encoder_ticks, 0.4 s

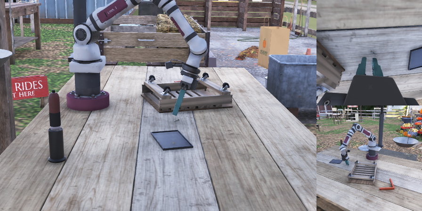R joints 19 49 92 -31 64 -20, 346 -171 32, -31 -9 -95, -11 -99 13, 15. Camera 271 -1607 475, 1 96 -28, 100 0 2
2267,2610,3095,1693,2775,1817,15

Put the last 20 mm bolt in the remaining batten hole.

2182,2709,2957,1486,2999,1577,15
